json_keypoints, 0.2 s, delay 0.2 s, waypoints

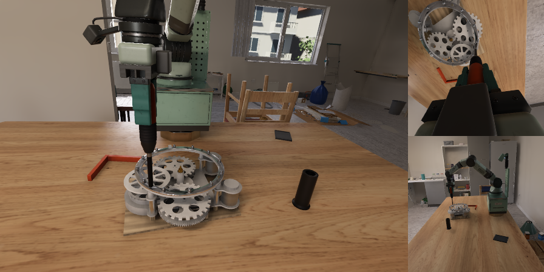R 544 -95 1033, -1 0 -100, 99 -16 -1, 33. Camera 930 -52 1158, -90 16 -40, 15 99 6
{"arm": {"points": [544.5, -95.2, 1152.5, 517.7, -91.0, 1032.7, 569.9, -99.4, 1032.4]}}

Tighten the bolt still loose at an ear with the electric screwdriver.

{"arm": {"points": [544.0, -95.2, 1149.6, 533.9, -93.7, 1029.7, 553.7, -97.0, 1029.6]}}
